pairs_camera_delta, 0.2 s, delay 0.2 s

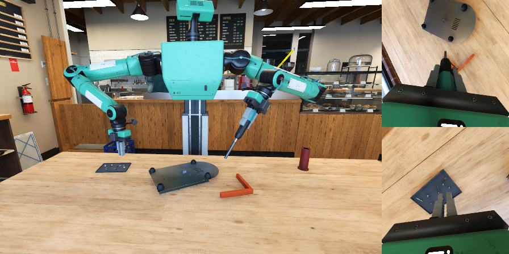R -350 131 927, 1 97 24, 88 10 -46, 6. L 217 -12 736, -49 87 4, 68 35 65, 28. Base. Camera 431, -1 -97 -24

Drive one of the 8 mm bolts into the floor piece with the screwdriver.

R: position x=-66 y=+3 z=+5 rotation rx=+0.1 ry=+14.7 rz=+4.1 grip=+2 | L: position x=-88 y=+9 z=+12 rotation rx=-11.7 ry=+9.2 rz=+10.4 grip=-28 | base forward=+0 left=+0 turn_left=+0.0
